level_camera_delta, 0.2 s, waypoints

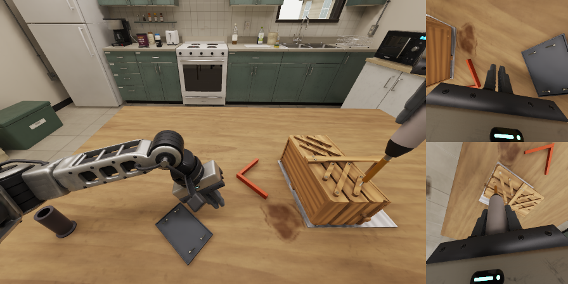R 352 133 223, 9 99 9, -69 0 72, 35. L 13 381 220, 49 87 -2, -87 48 -11, 7. Base. Camera 486, 0 62 78, 100 0 0

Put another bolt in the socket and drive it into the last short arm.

R504509498500500500490 L488518486513529520501 B500500500
